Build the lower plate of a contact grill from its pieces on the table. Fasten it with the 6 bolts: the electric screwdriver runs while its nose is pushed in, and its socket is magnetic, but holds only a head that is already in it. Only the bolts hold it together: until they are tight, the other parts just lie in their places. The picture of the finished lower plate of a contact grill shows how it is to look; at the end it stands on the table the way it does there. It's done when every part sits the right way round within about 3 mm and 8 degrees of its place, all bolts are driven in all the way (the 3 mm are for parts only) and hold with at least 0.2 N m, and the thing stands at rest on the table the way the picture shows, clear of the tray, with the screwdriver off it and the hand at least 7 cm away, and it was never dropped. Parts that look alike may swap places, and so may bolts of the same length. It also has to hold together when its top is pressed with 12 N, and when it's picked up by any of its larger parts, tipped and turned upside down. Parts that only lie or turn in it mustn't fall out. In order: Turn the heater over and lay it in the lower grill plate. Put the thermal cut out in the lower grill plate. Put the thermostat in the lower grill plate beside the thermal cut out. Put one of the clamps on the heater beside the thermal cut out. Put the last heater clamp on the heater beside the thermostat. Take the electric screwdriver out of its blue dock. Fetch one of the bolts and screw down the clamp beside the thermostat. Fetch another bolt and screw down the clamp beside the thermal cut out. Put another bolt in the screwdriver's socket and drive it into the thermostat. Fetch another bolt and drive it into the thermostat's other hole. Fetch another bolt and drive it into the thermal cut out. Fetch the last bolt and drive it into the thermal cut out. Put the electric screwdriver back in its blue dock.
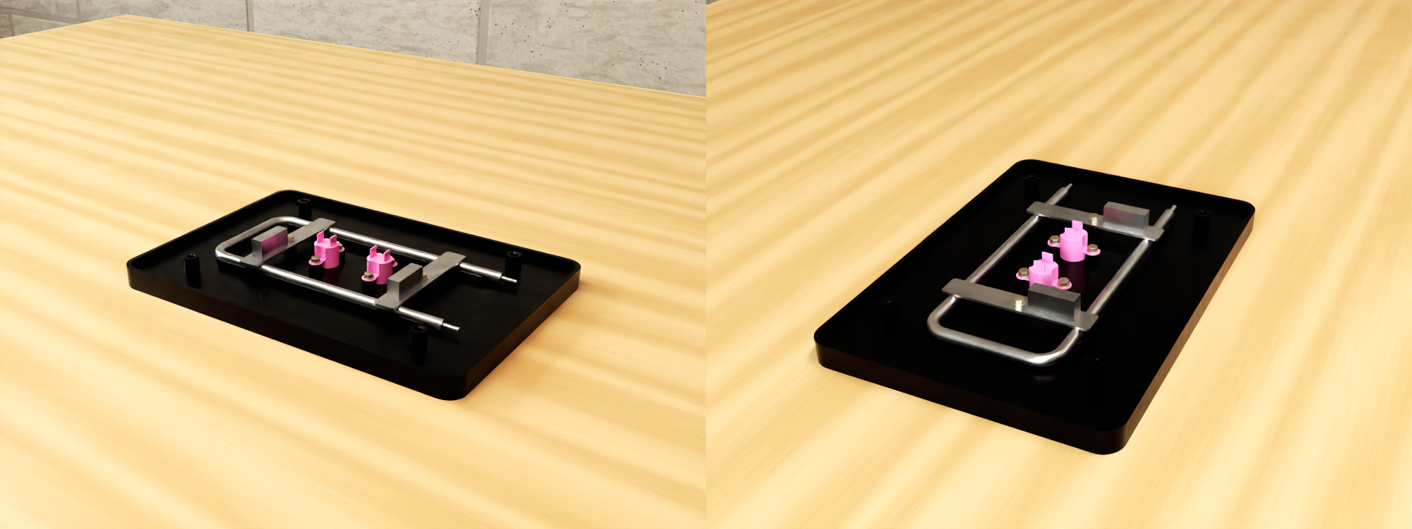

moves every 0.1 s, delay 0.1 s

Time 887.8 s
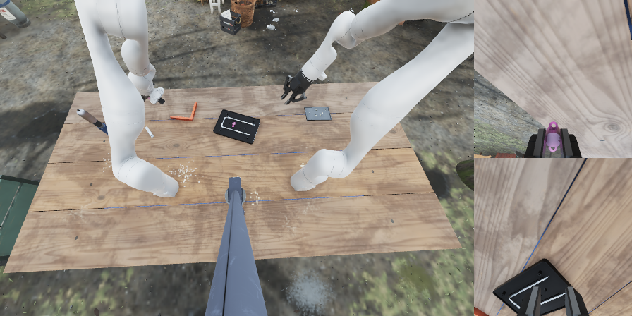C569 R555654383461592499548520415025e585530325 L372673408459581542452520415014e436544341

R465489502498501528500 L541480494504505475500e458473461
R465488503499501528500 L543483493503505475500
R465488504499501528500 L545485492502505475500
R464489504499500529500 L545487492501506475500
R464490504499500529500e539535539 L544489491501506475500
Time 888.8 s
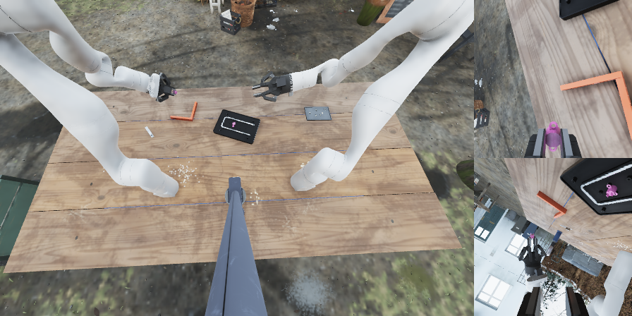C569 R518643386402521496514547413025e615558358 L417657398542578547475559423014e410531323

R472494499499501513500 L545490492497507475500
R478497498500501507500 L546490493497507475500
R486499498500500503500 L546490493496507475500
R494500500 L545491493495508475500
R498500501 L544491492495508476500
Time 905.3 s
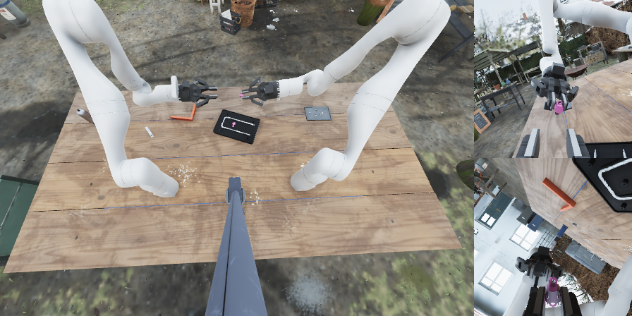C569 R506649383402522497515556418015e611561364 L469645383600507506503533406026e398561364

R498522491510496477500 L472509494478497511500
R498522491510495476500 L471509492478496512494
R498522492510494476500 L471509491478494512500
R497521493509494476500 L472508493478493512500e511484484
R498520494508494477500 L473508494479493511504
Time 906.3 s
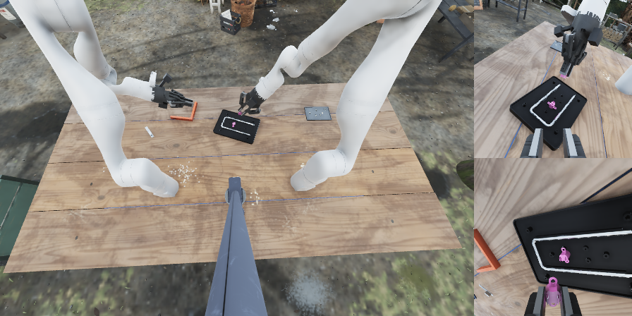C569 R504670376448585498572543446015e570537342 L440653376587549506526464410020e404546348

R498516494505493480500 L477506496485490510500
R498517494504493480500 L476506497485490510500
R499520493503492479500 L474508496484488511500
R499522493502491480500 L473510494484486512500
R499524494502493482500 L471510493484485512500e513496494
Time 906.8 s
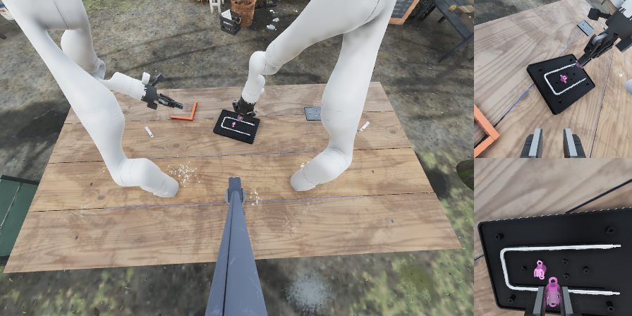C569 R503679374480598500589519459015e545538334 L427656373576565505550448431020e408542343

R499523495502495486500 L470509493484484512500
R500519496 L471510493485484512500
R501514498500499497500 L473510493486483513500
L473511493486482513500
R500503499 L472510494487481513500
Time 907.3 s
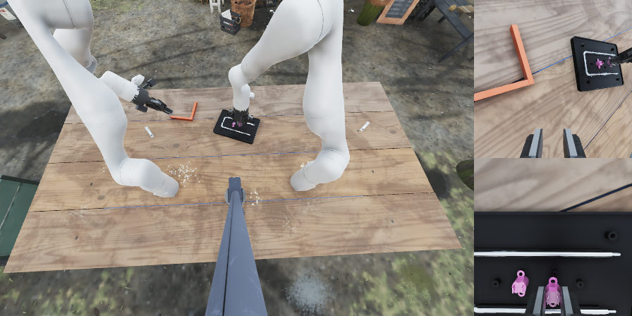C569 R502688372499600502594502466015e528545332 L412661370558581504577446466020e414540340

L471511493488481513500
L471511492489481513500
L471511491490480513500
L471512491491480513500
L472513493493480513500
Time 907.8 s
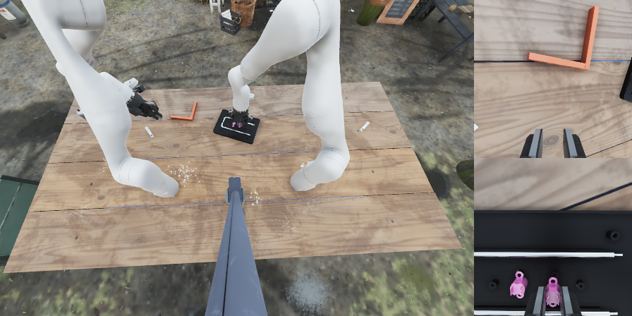C569 R502689372499600501594501466015e527546333 L397666366537593503593463507020e420540340

L473514494493479514500
L474515494494479514500
L474517495495479513500
L474520494496479513500
L475523495498482512500
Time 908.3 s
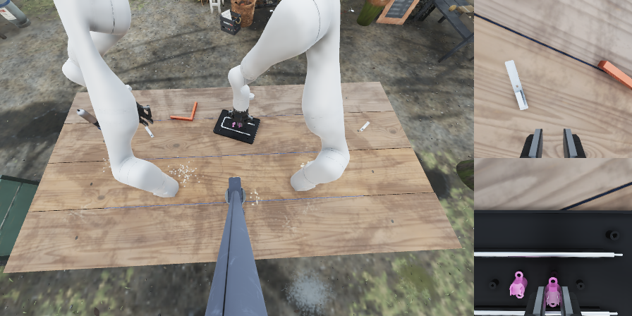C569 R502689372499600501594501466015e527546333 L383674363514599502588487546020e429545345

L481527496499488508500
L486527498499493505500
L492521499500497503500
L497513500
L499506500
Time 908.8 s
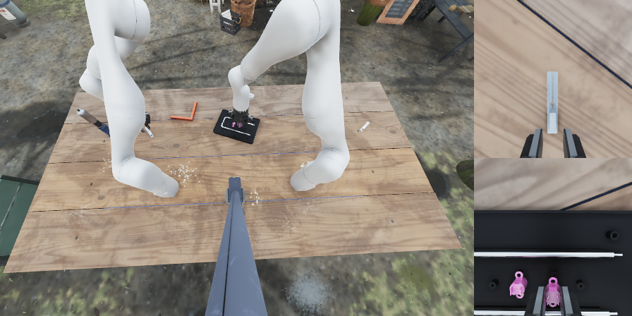C569 R502689372499600501594501466015e527546333 L374687362501600501578499563020e431554356

L500502500500500500500
hold
hold
hold
hold
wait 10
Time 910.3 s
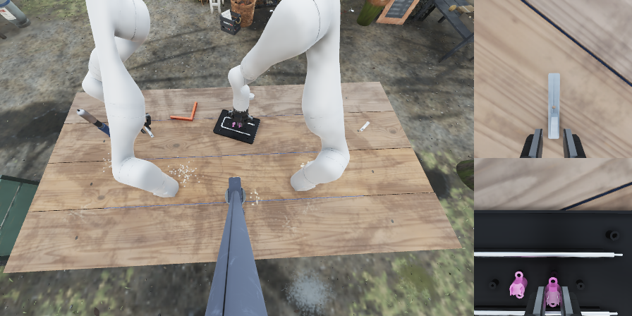C569 R502689372499600501594501466015e527546333 L374688362500600501578499563020e430555357

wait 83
R500501500
R501503499
R501505499
R501504499
R500503500
R500503500
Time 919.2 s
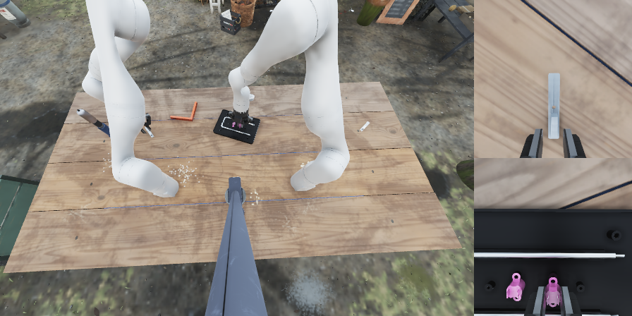C569 R502691371499600501594501466015e527546334 L374688362500600501578499563020e430555357

R500503500
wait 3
R500502501
hold
R501502501
R501502502
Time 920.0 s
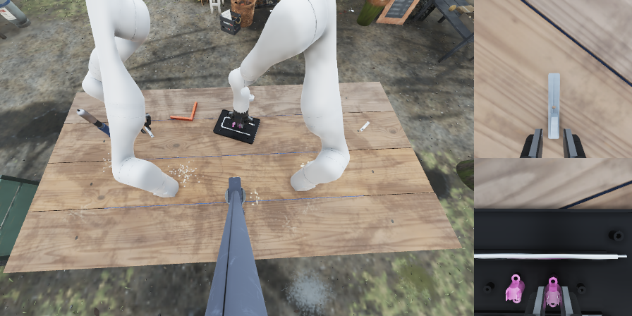C569 R502691372499600501594501466015e527547334 L374688362500600501578499563020e430555357

hold
hold
R500499501500500500500
hold
hold
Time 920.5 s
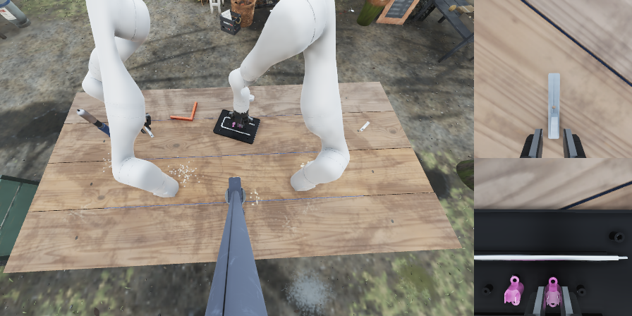C569 R502692372499600501594501466015e527547335 L374688362500600501578499563020e430555357

hold
R500500501
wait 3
R500501500
R500502500
R500503500
hold
R500501500
hold
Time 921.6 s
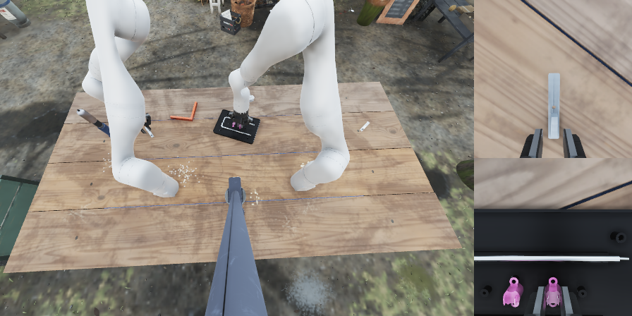C569 R502693372499600501594501466015e526548335 L374688362500600501578499563020e430555357

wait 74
R500501500500500500515
R500501500500500500507
hold
hold
R500498500
R500492500
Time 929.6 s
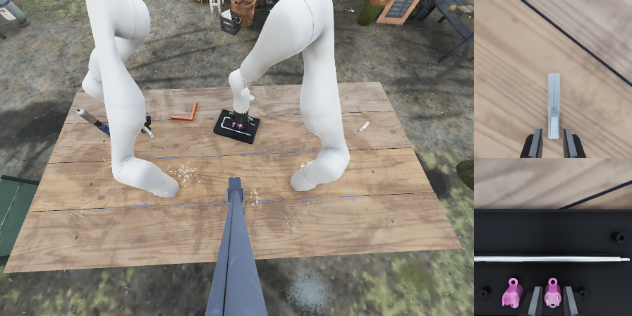C569 R502693372499600501594501466022e526548335 L374688362500600501578499563020e430555357

R500486501
R500483501
R500484501
R499486500
R500491500
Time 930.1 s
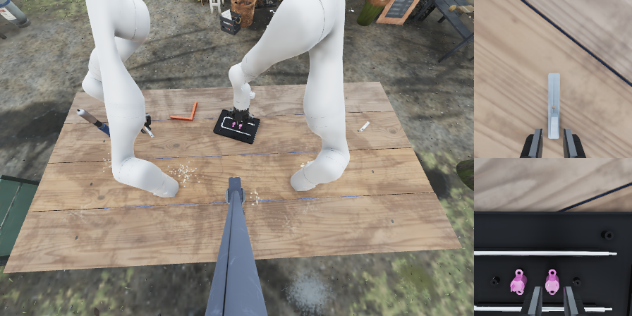C569 R502686372499600501594501466022e529544332 L374688362500600501578499563020e430555357

R500495500
R500499500
hold
hold
hold
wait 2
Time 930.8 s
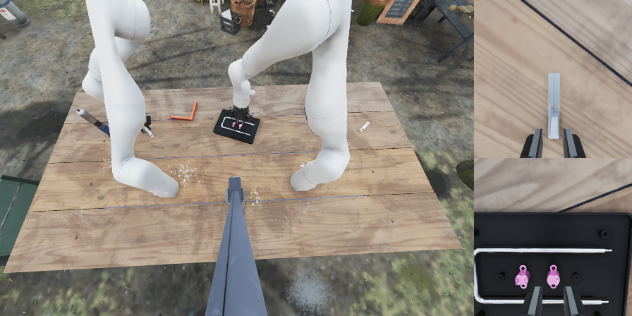C569 R502684372499600501594501466022e530543331 L374688362500600501578499563020e430555357

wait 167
L500501500
L500503500
L500505500
L501505500
L501505500
L501506500
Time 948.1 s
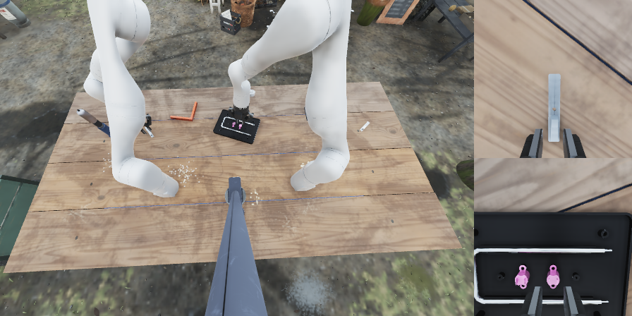C569 R502684372499600501594501466022e530543331 L374690362500600501578499563020e430556358

L500506499
L500506499
L500506499
L501506500
L501505500
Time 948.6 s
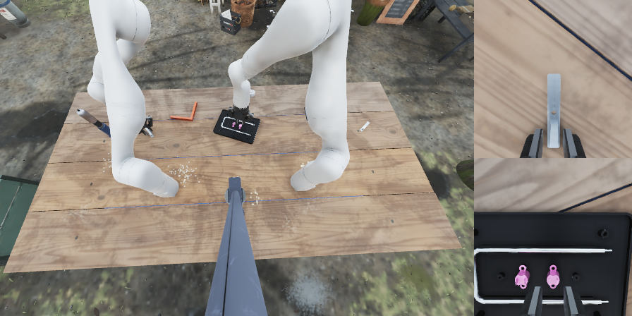C569 R502684372499600501594501466022e530543331 L374693362500600501578499563020e428558360

L500505501
L500504500
L500503500
hold
hold
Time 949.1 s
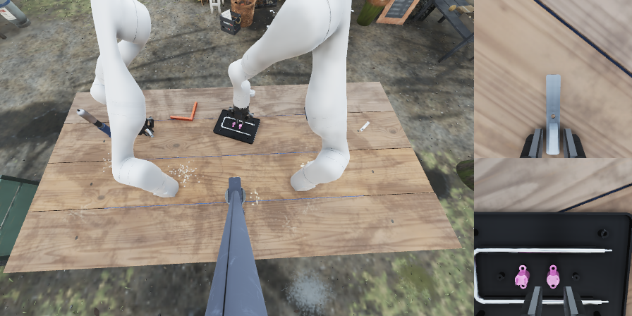C569 R502684372499600501594501466022e530543331 L374696362500600501578499563020e428559362

hold
L500500500500500500479
hold
hold
hold
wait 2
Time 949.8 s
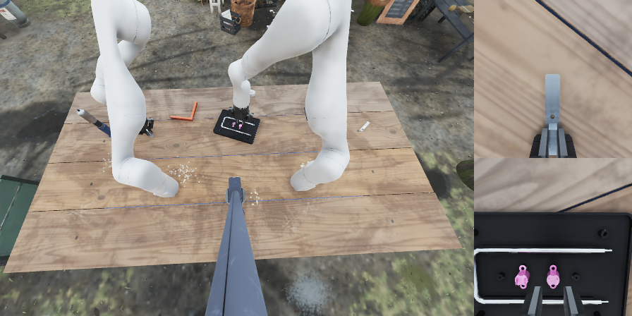C569 R502684372499600501594501466022e530543331 L374696362500600501578499563007e428559362

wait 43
R500498500 L501499500
R501491500 L501493500
R504483500 L502483499500501500500
R514475501 L505471500500503500500
R528473501500501499500 L511463501500505500500
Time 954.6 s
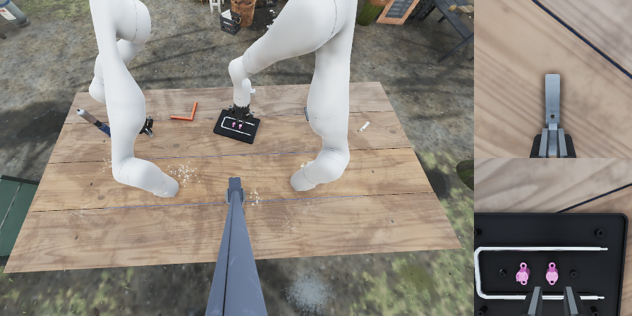C569 R503680372499600501594501466022e532541329 L375692362500600501578499563006e429557359

R541477501500503500500 L522460503500508500500
R549485498500504500500 L533464504499511500500
R555492500500504500500 L543471506499513500500
R556496500499504500500 L549479506499514500500
R555499501499505500500 L553488506499514500500
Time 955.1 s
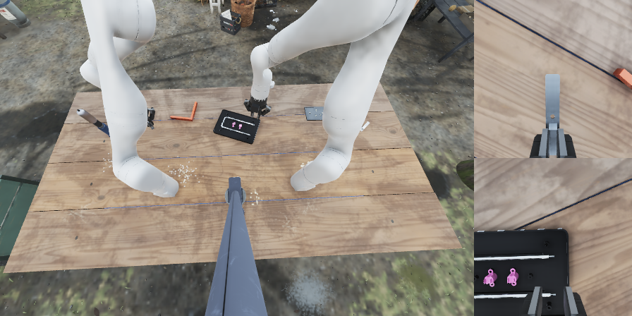C569 R524670372499600501593501462022e548533323 L388674363501600502587499550006e443544339

R552500501500505500500 L553495505499514500500
R552502499500505499500 L552499505499514500500
R553502498500505499500 L552501506500513500500
R554502498500505499500 L554502506500513500500
R554500499500505500500 L555502505500514499500
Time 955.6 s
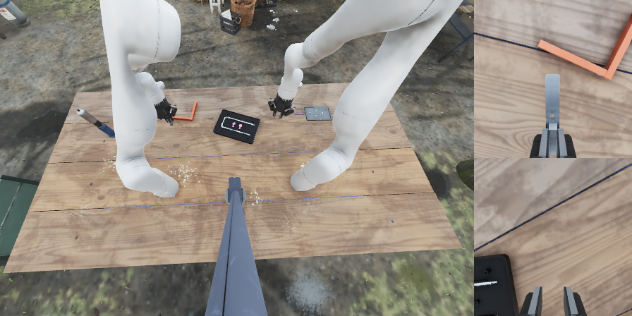C569 R553671371499600501589501454022e560530322 L415671366500600500596500526006e459543322

R554500500500505500500 L555502505500514499500
R554500501500505500500 L554502506500513500500
R553500501500505499500 L553501505500513500500
R553500502500505499500 L552500505500514499500
R554501502500504499500 L553502506500514499500
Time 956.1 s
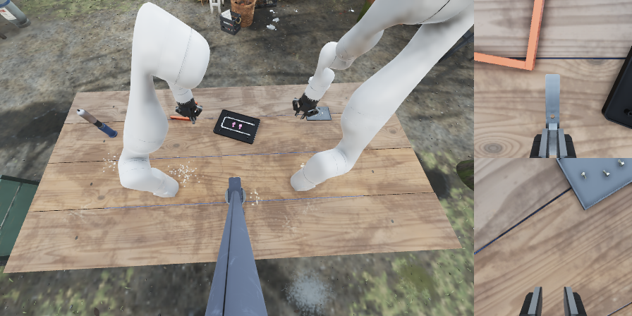C569 R581671371499600501584501446022e570529324 L444672368500600500600500502006e471547311

R555502502500504500500 L555505506500514499500
R556502502500505500500 L556509506500513500500
R557501502500505500500 L555513508500513500500
R555501498500505500500 L550518507500511499500
R553502497500505500500 L541522507500509499500
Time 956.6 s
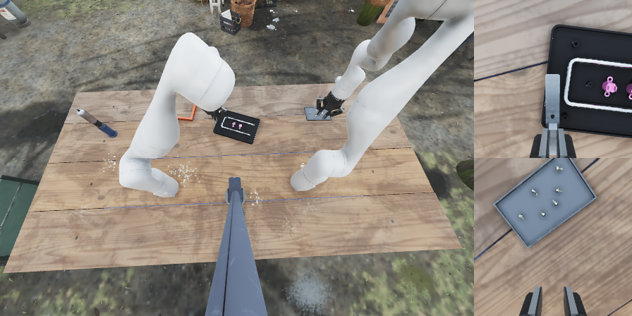C569 R610671372499600501580501440022e582531330 L473675371500600499597500477006e482554306

R552502497500505499500 L526525505501505499500
R554503499500505499500 L513524504501502499500
R556503500500505500500 L503519502
R557503500500505500500 L499512501
R557503500500505500500
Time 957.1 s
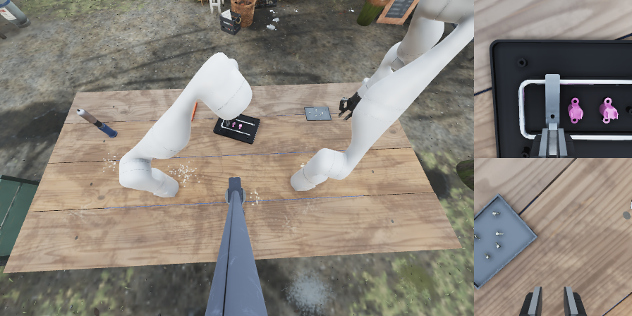C569 R639672371500600501574501433022e596536337 L485687373500600500595499469006e490563309

R556504499500505500500 L499501500500500500500
R555506498500505500500
R553509498501504499500
R549514498501503499500
R542518499500502500500
